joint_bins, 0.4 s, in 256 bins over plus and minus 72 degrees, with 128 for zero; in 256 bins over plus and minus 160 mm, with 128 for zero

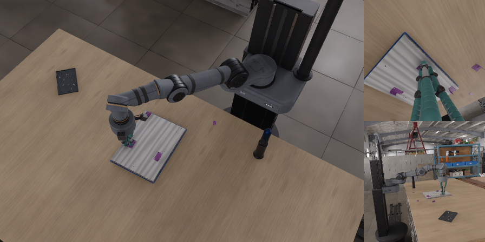R joints 30 1 71 17 -39 116 -72, 629 -337 30, -3 1 -100, 5 -100 -1, 13. Torso joints 602. Base. Camera 1207 264 1475, -46 -27 -84, -52 85 2

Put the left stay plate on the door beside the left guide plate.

133 122 128 128 128 128 129 26 129 128 128 128
